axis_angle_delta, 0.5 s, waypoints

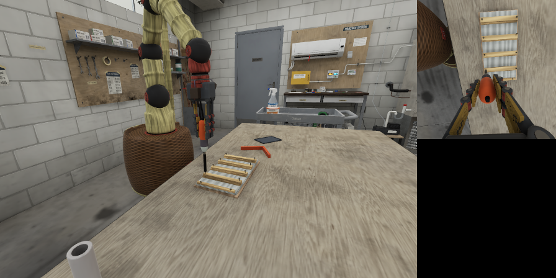R 405 -212 959, 2 0 -100, 100 -8 2, 34. Base. Camera 712 -817 1141, -41 86 -29, 91 42 -3

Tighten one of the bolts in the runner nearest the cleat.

position: -0.1 0.1 -0.4; rotation: -0.35 0.93 0.08 0.9; gripper: 2.4
base: 0.0 0.0 0.0
